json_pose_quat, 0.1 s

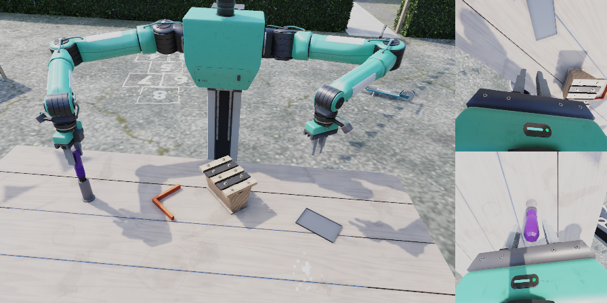R 564 -484 966, 0 -1 -100, -100 0 0, 47. L 481 371 1013, -1 0 -100, 50 -86 0, 22. Base. Camera 1412 95 1659, -81 -4 -59, -7 100 4
{"right": {"position": [0.564, -0.484, 0.966], "rotation": [0.004, 0.707, -0.707, 0.005], "gripper": 0.047}, "left": {"position": [0.481, 0.371, 1.013], "rotation": [0.000, 0.966, 0.260, -0.004], "gripper": 0.022}, "base": [0.000, 0.000, 0.000]}

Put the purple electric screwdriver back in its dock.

{"right": {"position": [0.564, -0.483, 1.001], "rotation": [0.005, 0.708, -0.706, 0.003]}, "left": {"gripper": 0.023}}
